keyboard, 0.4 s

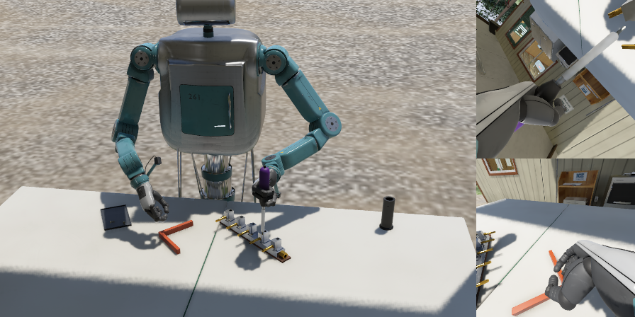R -260 1003 1647, 64 76 8, -10 19 -98, 2, tips 17 34 106, 18 59 108, 6 43 74. L 96 863 1499, 46 1 -89, 88 13 46, 0, tips 35 -64 103, 20 -37 68, 6 -37 67. Base. Camera 1841, -1 43 90, 100 2 0

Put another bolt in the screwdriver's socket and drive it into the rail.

R> x1 L> d3 f8 s2 l1
